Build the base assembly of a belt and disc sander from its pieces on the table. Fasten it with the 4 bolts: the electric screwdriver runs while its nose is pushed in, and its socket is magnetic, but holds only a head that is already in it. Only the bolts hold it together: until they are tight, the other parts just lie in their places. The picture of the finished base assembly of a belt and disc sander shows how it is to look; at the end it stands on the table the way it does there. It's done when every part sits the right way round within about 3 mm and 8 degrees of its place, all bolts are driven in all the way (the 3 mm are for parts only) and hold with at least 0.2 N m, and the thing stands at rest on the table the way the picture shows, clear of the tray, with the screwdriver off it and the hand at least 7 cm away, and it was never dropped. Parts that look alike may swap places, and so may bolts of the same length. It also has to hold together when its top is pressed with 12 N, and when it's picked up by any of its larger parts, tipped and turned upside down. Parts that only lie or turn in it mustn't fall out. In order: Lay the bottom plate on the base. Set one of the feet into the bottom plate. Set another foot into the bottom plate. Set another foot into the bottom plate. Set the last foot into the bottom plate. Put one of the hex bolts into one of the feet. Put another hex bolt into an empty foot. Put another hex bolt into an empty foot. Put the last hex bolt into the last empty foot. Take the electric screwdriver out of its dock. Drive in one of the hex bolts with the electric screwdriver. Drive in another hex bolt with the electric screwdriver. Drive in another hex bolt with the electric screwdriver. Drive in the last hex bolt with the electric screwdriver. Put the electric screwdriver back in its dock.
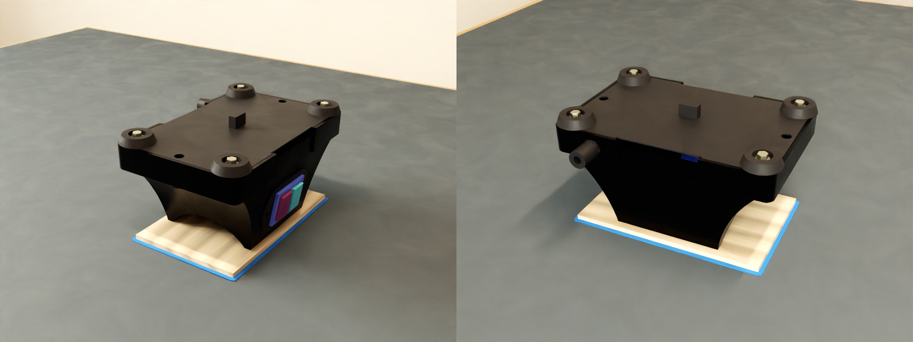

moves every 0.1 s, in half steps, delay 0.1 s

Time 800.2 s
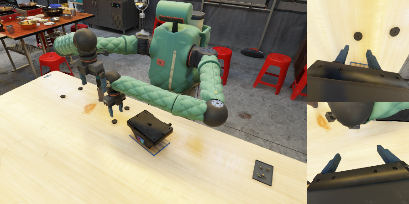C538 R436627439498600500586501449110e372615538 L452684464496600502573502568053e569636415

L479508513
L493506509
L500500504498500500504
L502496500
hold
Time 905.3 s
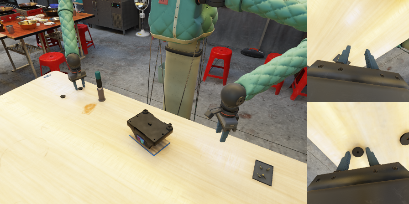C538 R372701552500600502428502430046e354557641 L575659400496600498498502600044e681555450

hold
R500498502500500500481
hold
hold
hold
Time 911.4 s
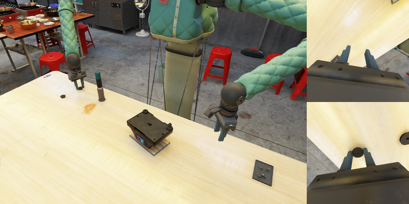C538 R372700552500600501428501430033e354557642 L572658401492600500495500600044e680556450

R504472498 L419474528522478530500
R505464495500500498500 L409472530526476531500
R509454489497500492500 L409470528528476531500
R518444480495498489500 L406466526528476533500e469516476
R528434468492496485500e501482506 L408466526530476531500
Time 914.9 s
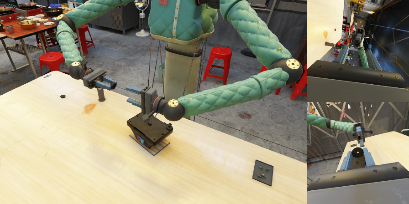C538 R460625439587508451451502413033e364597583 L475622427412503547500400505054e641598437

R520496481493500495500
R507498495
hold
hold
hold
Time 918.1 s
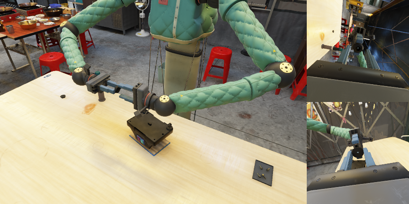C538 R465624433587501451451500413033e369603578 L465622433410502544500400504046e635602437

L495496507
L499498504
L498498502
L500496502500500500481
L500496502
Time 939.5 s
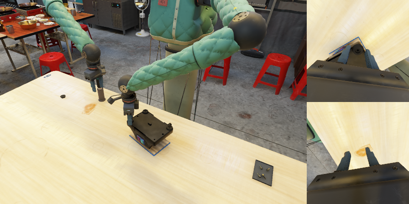C538 R424660488500600501445501416045e354542573 L475674440496600498501502600044e578549414

R453516528500512500500 L502480502
R442522534500516500500e489512544 L504476501
R432524537500520500500 L510474499
R428524539500520500500 L523476493
R430522539500520500500 L541476487e528486499
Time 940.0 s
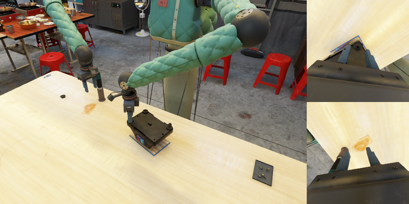C538 R410666495500600501435501424049e351545587 L475669440496600498501502600044e580547414

R432524539500520502500e495530557 L558482479
R431526541500520502504 L573486469
R431528541500520500500 L583490469
R432530539500520500500 L589496471
R426526539500522502500 L591492466
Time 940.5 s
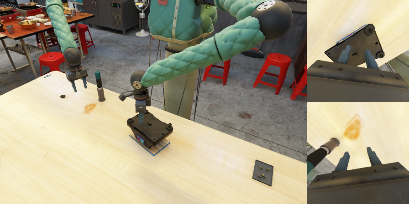C538 R390674506501600501422502438053e349550605 L491665433496600498501502600044e597542413

R428524539500520502500 L589490467
R426524539500520500500 L588488465e585508516
R425524542500520500500e501506528 L588490465
R429522541500520500500 L587492467e590526523
R428522537500520502500e502504516 L584492465
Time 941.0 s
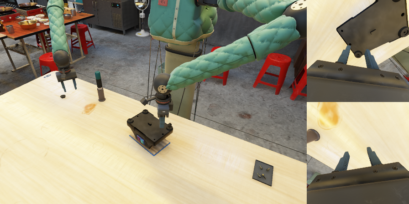C538 R369682518501600502411502455053e350552619 L516663424496600498501502600044e623541417

R432526539500518502500 L593498466e584520530
R441516530498516500500e500500502 L590488464
R459518525500512500500 L595500470
R473502513500508502500 L587492467e560494531
R489502507e500504486 L587494469
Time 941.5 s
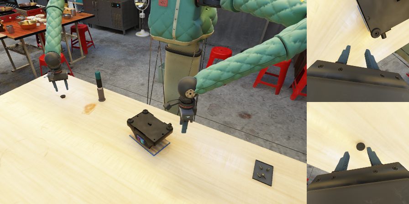C538 R352688526501600501405502469053e350553626 L539662414496600498501502600044e649544427

L587492467
R502502504 L589494469e566520542
Re499504488 L585488467
R502496502 L581492470
L567490475
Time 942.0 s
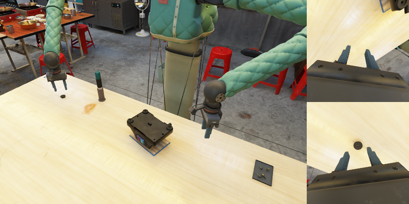C538 R351688527501600501404501471053e351553626 L563660405496600498501502600044e669545439

L548490482
L533498490
L518498496
L506496501498500500500
hold
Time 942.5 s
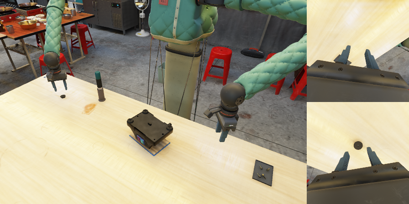C538 R351688527501600501404501471053e351553626 L575659400496600498501502600044e678546446

hold
hold
L500498502
hold
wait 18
R502502502500500500503
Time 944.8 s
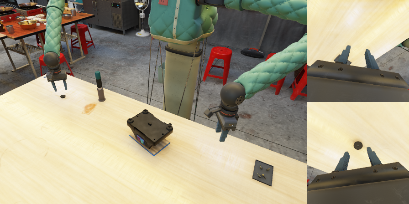C538 R351688527501600501404501471053e351553626 L575659400496600497501503600044e678546446

R500512502
R500524500500500500494
R500538500
R500544502500500500490
R500538502
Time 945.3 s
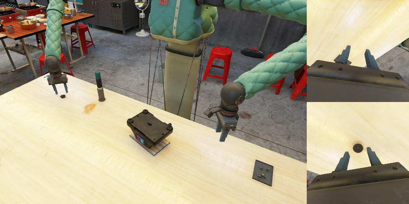C538 R351696527501600502404501471046e351556623 L575659400496600497501503600044e678546446

R500526502e498512470
R502514502498500500500 Le486494488
R502504502
R500502502
hold
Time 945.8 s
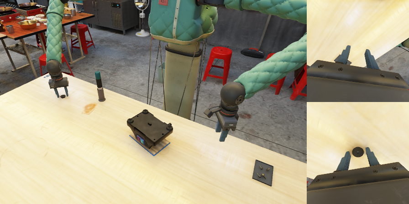C538 R351701527501600501404501471046e350558619 L575659400496600497501503600044e678545446

hold
R500496502500500500480
hold
R502498502
hold
hold
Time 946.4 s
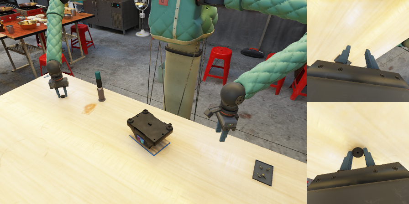C538 R351702527501600501404501471033e350558619 L575659400496600497501503600044e678545446

hold
R500498502500500500504
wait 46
R502496502 L498496502500500502500
R502494502 L489494505503504506500
R500490500 L473490511505508509500
R500484500 L454486516510514517500
R502480500 L434480520513520527505
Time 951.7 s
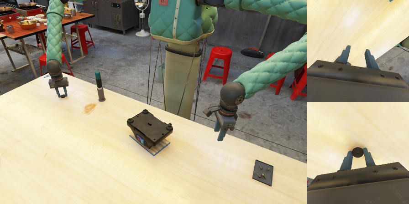C538 R351701527501600501404501471033e350558620 L572658401492600500504501600044e677545446

R504474500 L418474524514524534500
R509470495498500498500 L411470527513526539500e473506477
R520464485495502493500e500496496 L411468529513526541500
R535462473494502487500 L409464528511526543500e469514478
R549458460492504483500 L409464528509526543500
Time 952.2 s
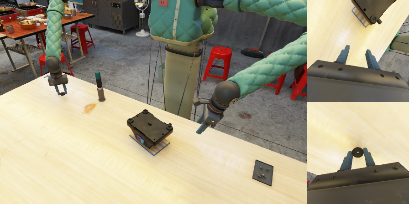C538 R353694525503600499404503471033e350556623 L550652408464592517527493596049e673546442

R562462452489506479500 L411472531507524543500
R572456445487506477500 L407466530506522546500
R576456444485504476500 L407466530506520546500
R576458444485504474500 L407466528504520548500e459544475
R576460444487506473500e498510470 L409466528502518548505
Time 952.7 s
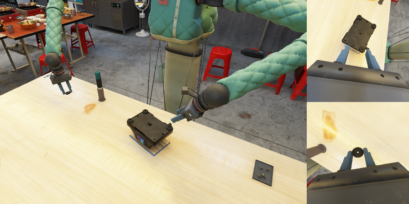C538 R370683511522597489405519474033e350555621 L525643415437569534550502587049e666554438

R576458446489506473500 L413464527500516548500
R574452444487506473500 L415464527500514548500
R574454444487504473500 L415466527500512550500
R569454443487504473500e499516464 L415462527498510551500
R569456443489504473500 L414462525498508551500
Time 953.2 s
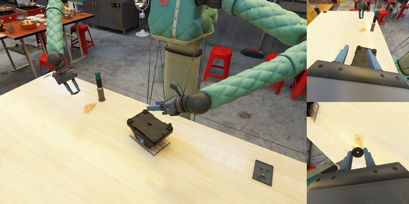C538 R391672495544586476411539475033e350558617 L500634422419536546556527578054e656569434

R571454441489504473500 L417462527498506549500e437592498
R573452442489506473500 L424464524498504545500
R572452445489506473500 L438470520497502537500
R572452447489504473500 L462480515497500527500
R570450447487504473500 L481486508500500516500
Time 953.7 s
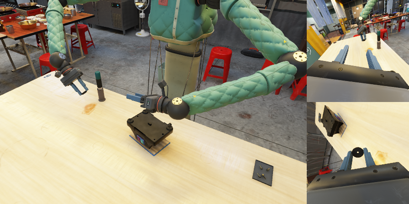C538 R410660478563570465422557474033e351563609 L478626428414502550545550574054e643591435

R572452447489504473500 L493492505501500508500
R572454445489504473500
R570452445489502473500e512548452
R570452447489502473500 Le489502493
R572452447490504471500
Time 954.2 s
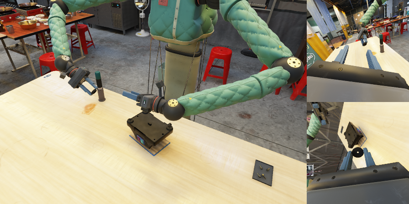C538 R430647463577548457438572469033e353573600 L475624429414496550541553574054e641596436

R570452447490504471500
R570454447489502473500
R574452446489502473500
R572452447491502473500
R568452447491502473500
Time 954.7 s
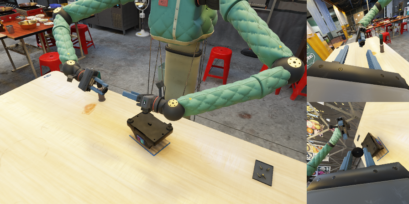C538 R449634447585522452458583463033e359588589 L475624429414496550541553574054e641595435

R557458455491502475500e540562449
R546466464491502479500
R533476478494500487500
R519484488497500492500
R506492497
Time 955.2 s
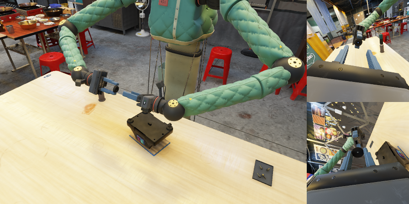C538 R464624435587501451475587457033e367602579 L476625429414496550541553574054e641595435

R500496502
hold
hold
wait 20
L497496504500500500503
L487496510
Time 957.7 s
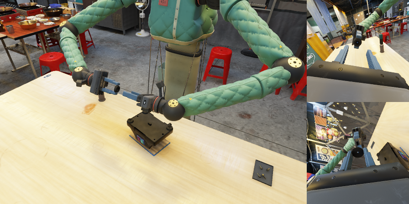C538 R465623434587500451476587457033e368603578 L476624429414496550541553574054e641595435

L476496517500500500490
L461494525
L453494528500500500497
L457494528
L468494520
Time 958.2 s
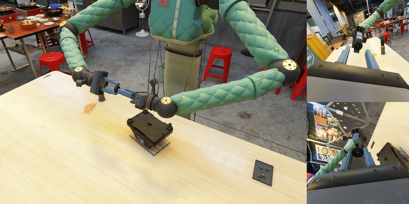C538 R465623434587500451476587457033e368603578 L468624433414495551541553574046e635598434

L483494512
L495496507
L499498504
L499498504500500500481e485502496
hold
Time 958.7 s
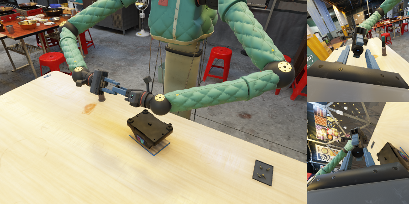C538 R465623434587500451476587457033e368603578 L463623436414495550541553574046e632599433

hold
hold
hold
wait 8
R500496502500500500514
R500496502500500500512
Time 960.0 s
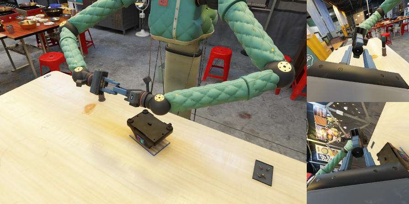C538 R465624434587500451476587457033e368603578 L463624436414495551541553574033e632599433

hold
R500498504
hold
hold
hold
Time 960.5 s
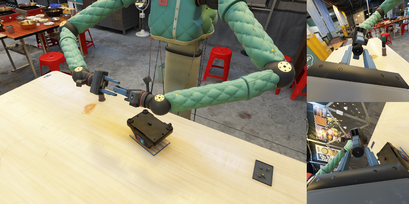C538 R465623434587500451476587457045e368603578 L463624436414495551541553574033e632599433

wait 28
L502496502
R499498504 L504496500
R495498505 L506498497
R489498507 L510498497
R485498512 L515498494
R484498514 L521498491496500499500
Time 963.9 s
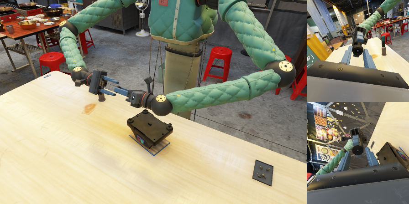C538 R463624435587500451476587457045e367603579 L465624435414496550541553574033e633598433

R482500516500500502500 L525504487491500495500
R479506523505500507500 L530514482485500490500
R477516529510500517500 L536528479475502481500e509446479
R476524537516500528500 L535538477465504474500
R473534546521500538500 L537546471456506467500
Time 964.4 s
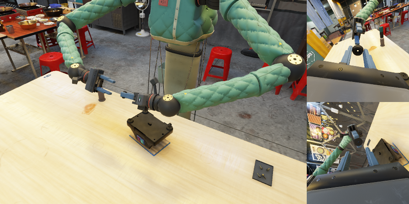C538 R458627441586510451468587462045e363597584 L473629429414512550547559566033e638591432

R474542552526498545500e465392492 L539550471453508464500
R475546556528498549500e476404489 L541550471453510464500
R473546558531500551500e482410484 L543548472453512462500
R473544558531500553500e487426479 L545546472455514461500
R471544560531498553500e493448479 L545548470457516459500e452426470
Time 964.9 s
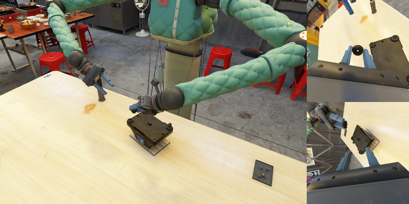C538 R450640455572556460433572482045e354569585 L484643421430558542571561533033e638567425

R469542560531498553500 L544548468459518459500
R467542561531500553500 L544548468459520459500
R467542559531500551500 L547548470460520457500e431450476
R467542561531500553500e511462442 L548546468462522454500
R467538559531498551500 L546542468466522456500e419464478
